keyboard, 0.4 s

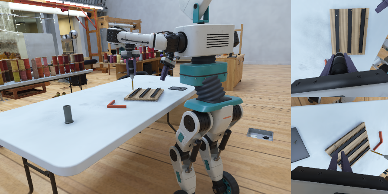R 126 292 1600, -37 91 -21, -74 -42 -52, 13. L -111 212 1447, 0 100 0, 99 0 -12, 37. Base. Camera 409, -1 26 96, 100 5 0

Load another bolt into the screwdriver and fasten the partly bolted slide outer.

R> a5 f24 s8 i14 q26 l10 L> a14 f11 s11 x27
